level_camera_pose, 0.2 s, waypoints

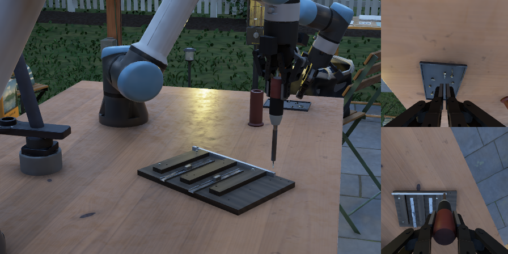R 196 340 1324, 0 100 0, 72 0 -69, 31. L 366 508 1933, -37 92 9, -22 0 -98, 4. Camera 1324, 0 31 95, 100 0 0
R549585581500600500572500431031 L591627733463592509478500402004

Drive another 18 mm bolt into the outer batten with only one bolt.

R549585581500600500572500431010 L591628733463592508479500402007
